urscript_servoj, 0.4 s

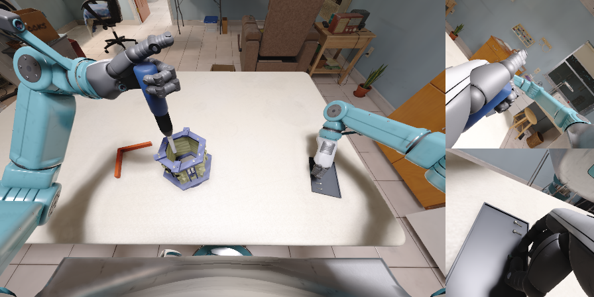R joints 74 50 -81 73 102 -102 -124, 422 -358 9, -8 -13 -99, -86 51 0, 4, tips 17 33 106, 18 61 108, 6 43 74. L joints 47 38 -15 118 127 -70 52, 357 90 390, -73 -68 0, -68 73 7, 0, tips 66 -95 80, 22 -48 81, 5 -47 80. Torso joints 240. Base. Head 0 55. Camera 168 0 523, 57 0 -82, 0 -100 0
servoj([1.2895, 0.8708, -1.4205, 1.2706, 1.7845, -1.7833, -2.1608]) # right
rq_move(244) # right
set_thumb([0.017, 0.033, 0.106]) # right
set_index([0.018, 0.061, 0.108]) # right
set_middle([0.006, 0.043, 0.074]) # right
servoj([0.8252, 0.6604, -0.2698, 2.0666, 2.2185, -1.2226, 0.9126]) # left
rq_move(255) # left
set_thumb([0.066, -0.095, 0.080]) # left
set_index([0.022, -0.048, 0.081]) # left
set_middle([0.005, -0.047, 0.080]) # left
set_torso([0.240])
set_base([0.000, 0.000, 0.0000])
set_head([0.0016, 0.9615])

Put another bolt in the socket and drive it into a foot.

servoj([1.2767, 0.8623, -1.4225, 1.2533, 1.7764, -1.7720, -2.1737]) # right
set_middle([0.006, 0.044, 0.074]) # right
servoj([0.8300, 0.6619, -0.2709, 2.0674, 2.2168, -1.2241, 0.9132]) # left
set_thumb([0.064, -0.096, 0.080]) # left
set_index([0.022, -0.048, 0.077]) # left
set_middle([0.005, -0.046, 0.076]) # left
